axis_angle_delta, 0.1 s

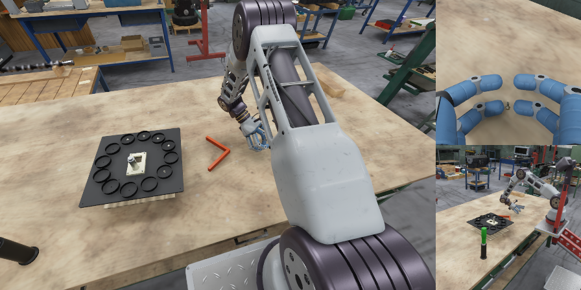R 734 -173 25, -63 -48 -61, -64 77 5, 12, tips 19 -14 130, 18 14 130, -18 14 131, -18 -14 131. Base. Head -16 48. Camera 290 168 614, 64 -18 -74, -27 -96 0

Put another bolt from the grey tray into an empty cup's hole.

position: 0.2 0.3 0.2; rotation: -0.76 0.62 0.20 12.8; gripper: 1.2; thumb: 0.0 0.0 0.0; index: 0.0 0.0 0.0; middle: 0.0 0.0 0.0; ring: 0.0 0.0 0.0
